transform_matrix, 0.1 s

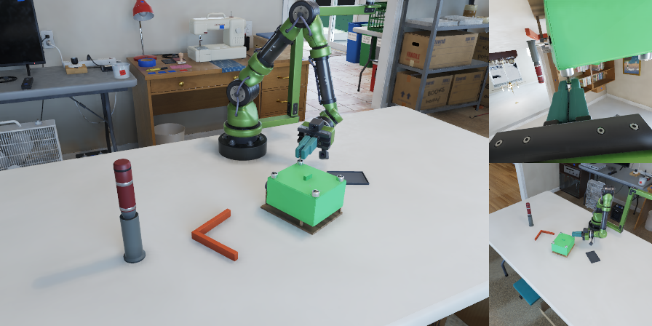R 345 13 135, 55 -82 -17, 83 56 -2, 6. Camera 1163 -548 581, -81 39 -44, 43 90 1
matrix: -0.111 0.830 0.546 0.345 0.127 0.557 -0.821 0.013 -0.986 -0.022 -0.167 0.135; gripper: 0.006

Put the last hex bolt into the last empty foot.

matrix: -0.111 0.830 0.546 0.345 0.127 0.557 -0.821 0.015 -0.986 -0.021 -0.167 0.135; gripper: 0.000
